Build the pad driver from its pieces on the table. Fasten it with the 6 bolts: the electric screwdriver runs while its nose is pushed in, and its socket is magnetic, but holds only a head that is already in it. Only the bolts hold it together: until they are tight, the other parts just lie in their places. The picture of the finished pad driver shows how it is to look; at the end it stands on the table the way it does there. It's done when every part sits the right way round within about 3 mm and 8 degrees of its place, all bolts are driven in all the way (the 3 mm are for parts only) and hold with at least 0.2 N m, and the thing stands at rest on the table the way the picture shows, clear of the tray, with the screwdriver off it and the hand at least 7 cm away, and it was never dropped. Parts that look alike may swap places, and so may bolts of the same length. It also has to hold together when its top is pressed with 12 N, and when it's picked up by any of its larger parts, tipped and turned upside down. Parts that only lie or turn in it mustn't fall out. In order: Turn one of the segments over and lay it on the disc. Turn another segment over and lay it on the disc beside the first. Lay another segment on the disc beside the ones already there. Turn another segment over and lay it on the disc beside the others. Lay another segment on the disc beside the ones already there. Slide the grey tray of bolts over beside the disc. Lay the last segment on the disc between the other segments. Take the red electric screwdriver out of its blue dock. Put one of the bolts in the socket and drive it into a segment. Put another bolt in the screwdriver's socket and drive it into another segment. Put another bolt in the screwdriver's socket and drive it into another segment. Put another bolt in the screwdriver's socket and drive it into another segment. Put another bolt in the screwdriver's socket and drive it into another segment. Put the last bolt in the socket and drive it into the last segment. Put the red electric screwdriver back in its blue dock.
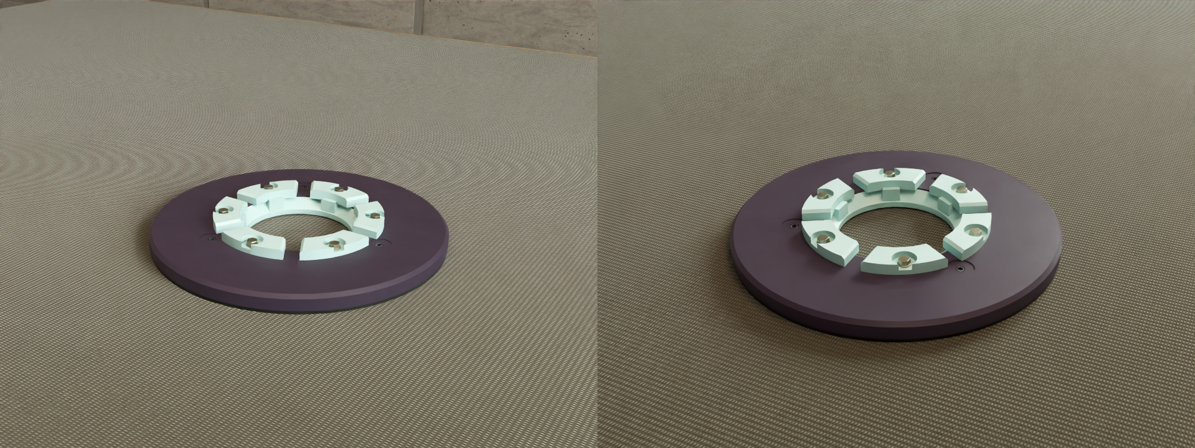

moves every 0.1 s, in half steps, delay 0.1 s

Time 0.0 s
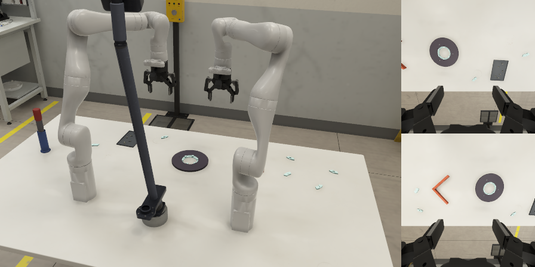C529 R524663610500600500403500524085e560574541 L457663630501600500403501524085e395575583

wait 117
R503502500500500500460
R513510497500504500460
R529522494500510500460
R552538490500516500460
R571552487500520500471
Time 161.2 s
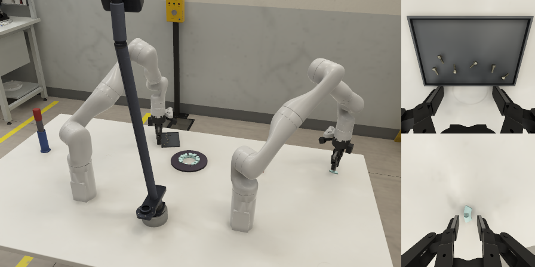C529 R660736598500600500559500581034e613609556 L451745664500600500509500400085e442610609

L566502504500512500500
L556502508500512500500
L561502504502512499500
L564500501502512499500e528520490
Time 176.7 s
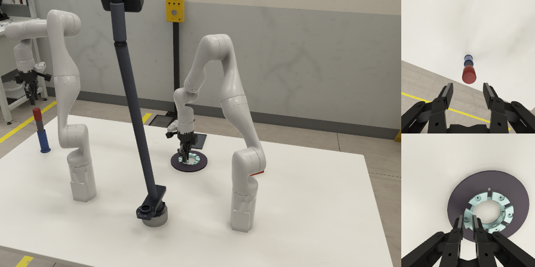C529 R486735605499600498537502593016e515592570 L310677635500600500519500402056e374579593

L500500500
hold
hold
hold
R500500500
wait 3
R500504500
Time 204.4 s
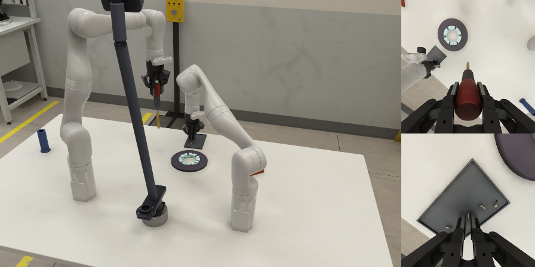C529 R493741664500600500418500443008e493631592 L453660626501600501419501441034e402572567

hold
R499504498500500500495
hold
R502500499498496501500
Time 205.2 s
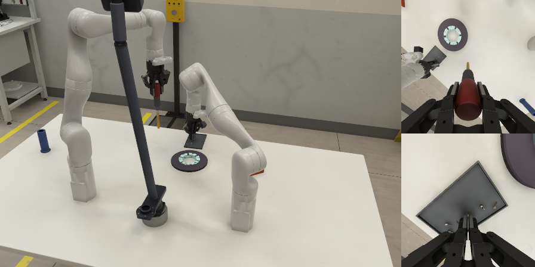C529 R493739664496600500426497433002e495629592 L453660626501600501419501441034e402572567

R505470496502458514500
R503472495504458515500e534472500
R502472493504458515500
R504474492504460515500
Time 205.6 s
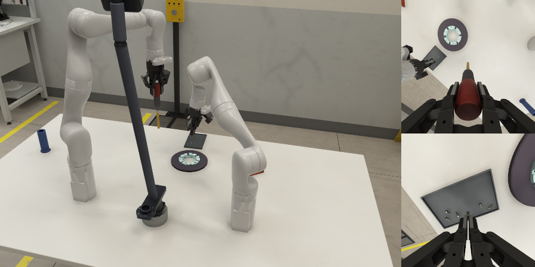C529 R493732663484599499455492411001e505621592 L453660626501600501419501441034e402572567

R505478490506460516500
R507480489507460515500
R510484487509460514500
R510484487509462514500
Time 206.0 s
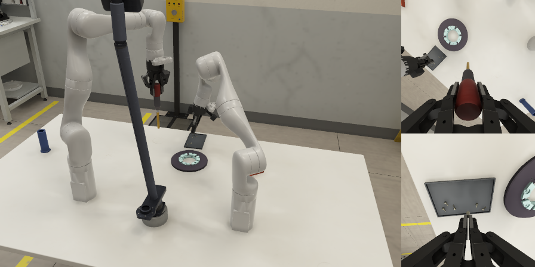C529 R495728661476597498481493402001e512616593 L453660626501600501419501441034e402572567

R512488487509464514500
R513490484510464515500
R511492483510464515500
R514494483512464514500
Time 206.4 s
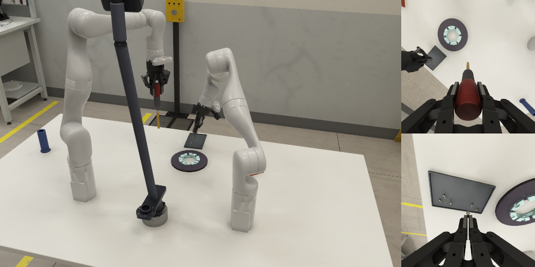C529 R497726658467594497509500400001e521612592 L453660626501600501419501441034e402572567

R514494480513464515500
R518496477513466515500
R519494479514466514500
R517496480514466514500
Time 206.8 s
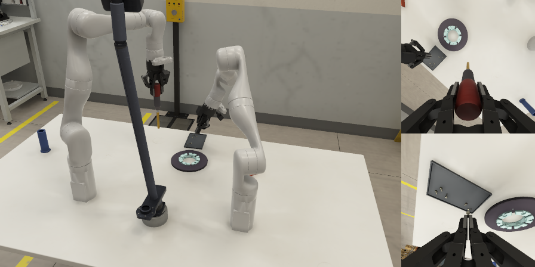C529 R501724653457590496536514408001e533608592 L453660626501600501419501441034e402572567

R519498479514468514500
R519498476516468516500
R516496476519468516500
R518498477517468514500
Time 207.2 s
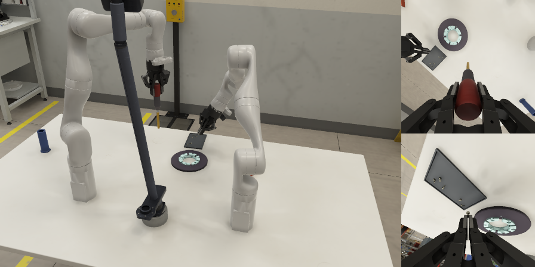C529 R505724648449586495555529422001e544606591 L453660626501600501419501441034e402572567

R518496477519468516500
R519498476520468514500
R519500476520470514500
R516496476521470516500
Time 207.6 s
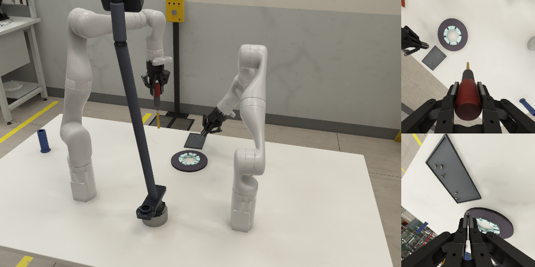C529 R508724644442581495567543439001e552606590 L453660626501600501419501441034e402572567

R519496476521470516500
R519498476521470516500
R518496477524470516500
R519498476524470516500
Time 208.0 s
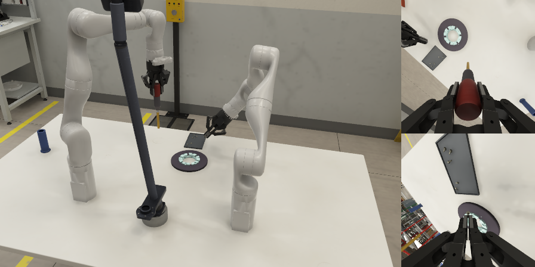C529 R512723639435575494572559463001e563606589 L453660626501600501419501441034e402572567

R520496478525470518500e547512494
R521498475527472516500
R519498476527472516500
R519498476528472518500
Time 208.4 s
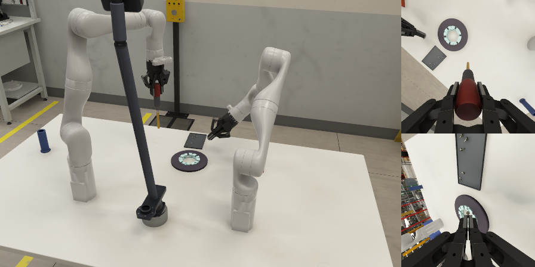C529 R516722634427568493568573496001e576609587 L453660626501600501419501441034e402572567

R521498475528472518500
R521498475531474518500
R515496474534474518500
R516498476534474518500 L512496498
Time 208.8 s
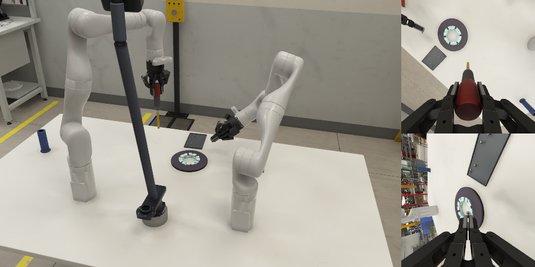C529 R520722629421560492558579523001e585612585 L453660626501600501419501441034e402572567

R512498477534474518500 L527496495
R509498479535474520500 L556498489
R504498481538474520500 L582500486
R503500482539476522500 L599498481
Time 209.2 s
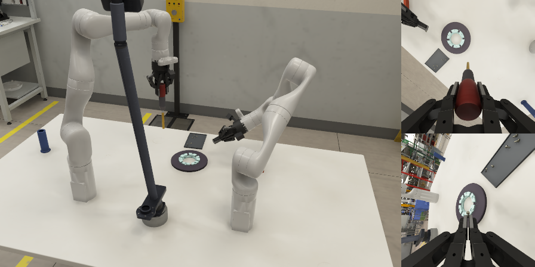C529 R522721624415551491539575553001e597618582 L462659625501600501419501441034e405573568

R499498483541478520500 L604498483
R494500484541478520500 L605498485
R490498488544478521500 L606500489
R488500489545480522500 L606500486e584542518
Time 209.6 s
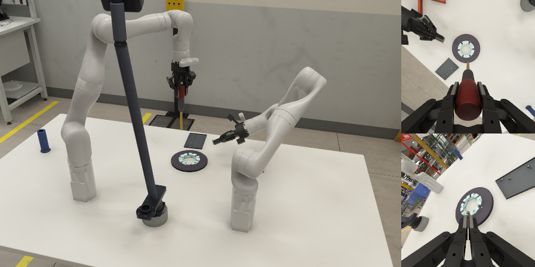C529 R521721621409541490518559579001e608627579 L484659621500600501419501441034e419578574

R487500490546482524500 L606500483
R482502491546482524500 L594506484
R478500495549484524500 L572514486
R479500497545486522500 L549520493
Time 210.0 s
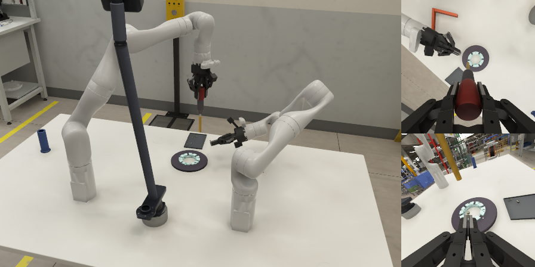C529 R518721619405528490498529596001e617640577 L504660618500600501419501441034e436587578

R479500497538490517500 L532526494499500498500
R485498497529494512500 L513528497
R487500498518496509500 L503524497
R493500498510498505500 L500516500
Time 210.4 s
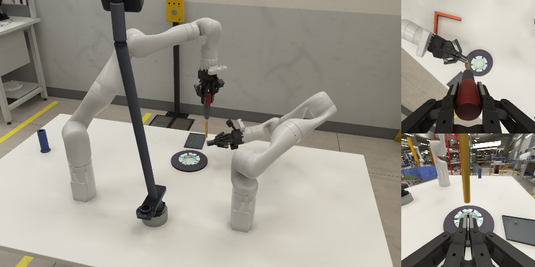C529 R514720618403520489490503599001e622651576 L510666617500600500419500441034e442592579

L500512500
L500506500
hold
hold
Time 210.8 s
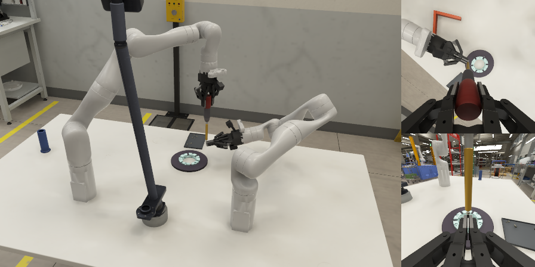C529 R513720618402519489489500599001e623654576 L510669617501600500419501441034e442591579

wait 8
L500500500
L500502500
L500504500
L500506500
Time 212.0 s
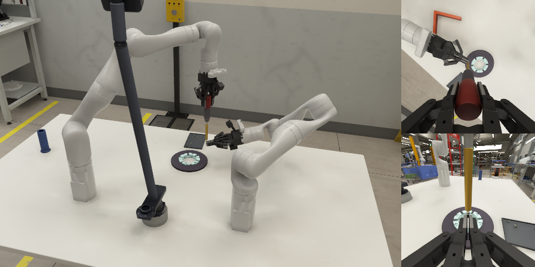C529 R513720618402519489489500599001e623654576 L510669617501600500419501441034e442591579

L499506498
L499504498
L500502500
L498500501
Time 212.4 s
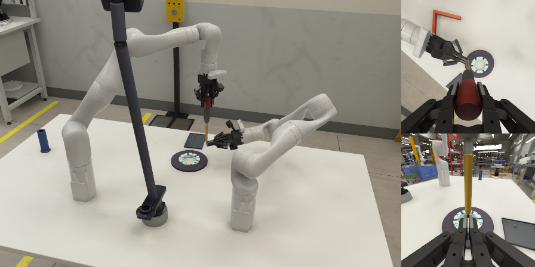C529 R513721618402519489489500599001e623654576 L510670617501600500419501441034e442591579

hold
R500498500 L497500500
L500500497
L503500497
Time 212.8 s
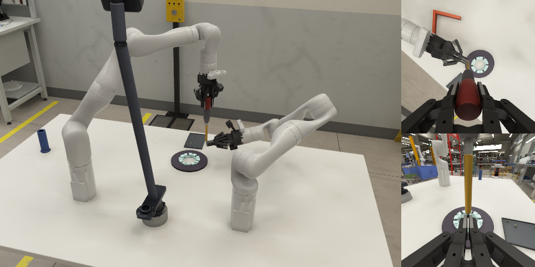C529 R513721618402519489489500599001e623654576 L510670617501600500419501441034e441591579

L504500499
L503500503
L501500504
L498500504
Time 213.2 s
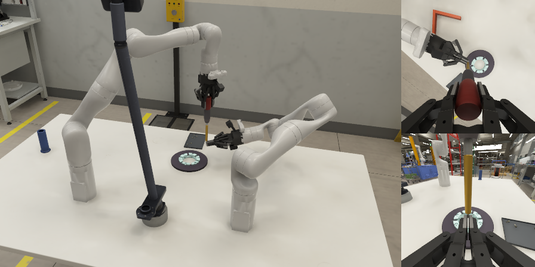C529 R513720618402519489489500599001e623653576 L510670617500600500419500441034e442591579

L497500503502504499500
L497500500502518499500
L500500500500532500500
L500500500501540502500
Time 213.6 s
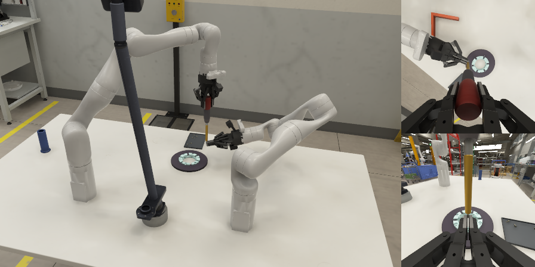C529 R513720618402519489489500599001e623654576 L510670617501600500413501452034e441591580

L500500500501540502500
L499500498502540499500
L498500501500540500500
L500500500500540500500
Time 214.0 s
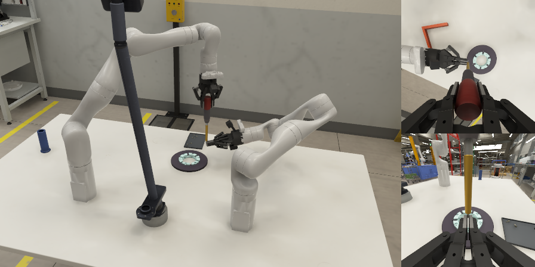C529 R513721618402519489489500599002e623654576 L510671617501600500403501476034e440591581

L500500500500540500500
L500500500500540500500e499498498
L500500500500540500500
L502500499500540500500
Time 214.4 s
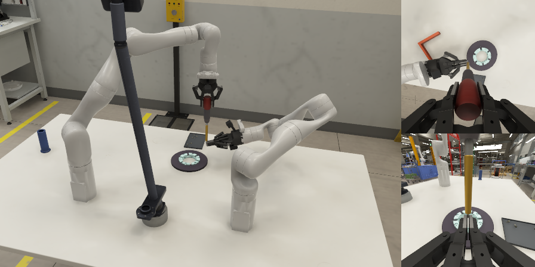C529 R513720618402519489489500599002e623654576 L510671617501600499400501506034e440591582

L502498499502540499500
L501498502500538500500
L501498502500536500500
L500500500500522500500
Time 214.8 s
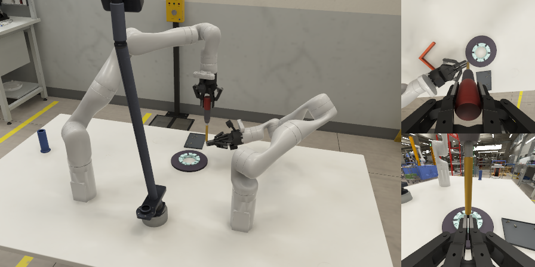C529 R513720618402519489489500599001e623653576 L510671617501600500406501534034e439591583

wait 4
L500498500
hold
hold
hold
R500500500500500500510
hold
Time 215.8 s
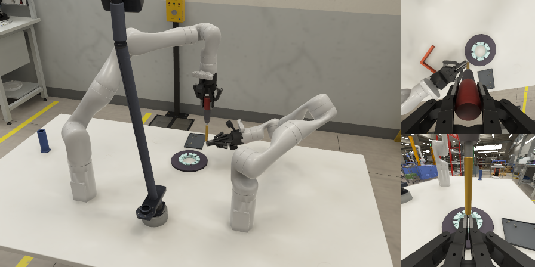C529 R513720618402519489489500599001e623654576 L510671617501600500408501540034e439591584

hold
hold
hold
hold
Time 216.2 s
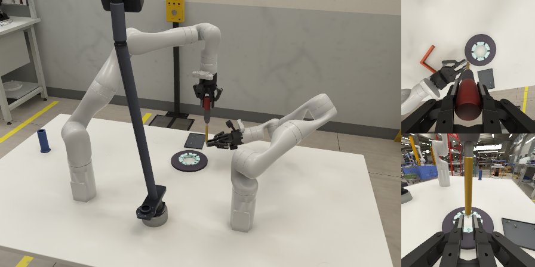C529 R513720618402519489489500599016e623654576 L510671617501600500408501540034e439591584

R503504500502500499540
R506512500500500494540
R507522499499500490540 L496500495500498500500
R499534498501500483526 L487504488500492500500
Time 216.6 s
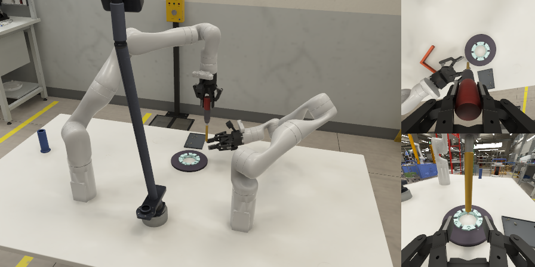C529 R514722618403521490489500599065e623653576 L510671617501600500408501540034e439591584

R485544494503500479500 L474512475500484500500
R462544493503500479500 L460520465502474499500
R457544492502500477500 L456530461500468500500
R469544497502500475500 L462536464500466500500
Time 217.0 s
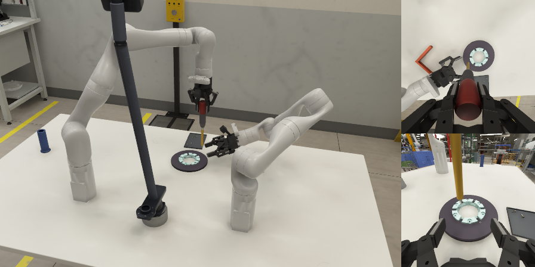C529 R509731617407535490489500599080e619649579 L504675611501600500404501526034e434587580

R488542502502500477500 L471544475498464501500
R497530500502500487500 L480548483500464500500
R500522500 L487546488500466500500
R500516500500500497500 L495540491500472500500
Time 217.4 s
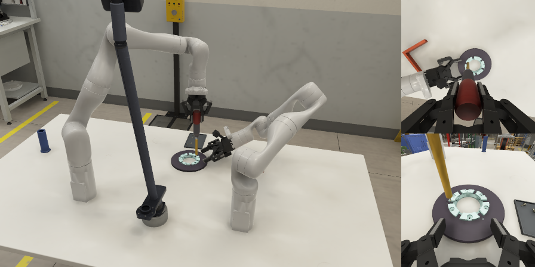C529 R506739617412546490489500599080e613645584 L498685606501600500400501500034e430583575

R500512500 L498532501500478500500
L500522503500486500500
L500510500500492500500
L500502500
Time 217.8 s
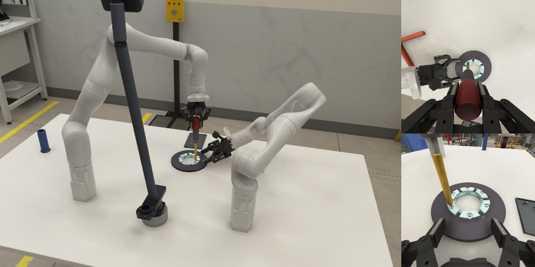C529 R506740617412547490489500599080e613645584 L498691606501600500401501485034e431584575

hold
hold
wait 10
L499502498
L497504497
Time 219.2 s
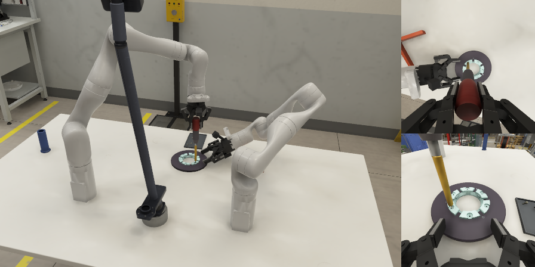C529 R506740617412547490489500599080e613645584 L498692606501600500401501485034e431584575

L497504497
L499502498
hold
L500500500
